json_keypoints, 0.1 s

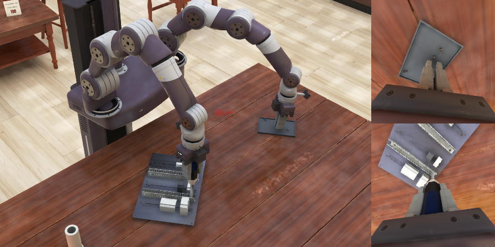R 461 -206 149, 0 0 -100, 25 97 0, 33. L 510 308 29, -5 -6 -100, 72 -70 1, 10. Base. Camera 1071 -1062 1218, -46 62 -64, 80 60 1
{"right": {"points": [460.7, -206.5, 268.8, 454.2, -231.5, 148.7, 467.6, -180.7, 148.9]}, "left": {"points": [516.2, 316.0, 148.5, 520.5, 297.9, 29.0, 499.2, 318.6, 28.8]}, "base": [0.0, 0.0, 0.000]}

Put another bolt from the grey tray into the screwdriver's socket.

{"right": {"points": [460.4, -206.0, 269.4, 457.9, -215.4, 149.4, 463.1, -195.7, 149.4]}, "left": {"points": [516.2, 316.7, 146.5, 520.5, 298.5, 27.0, 499.1, 319.3, 26.8]}}
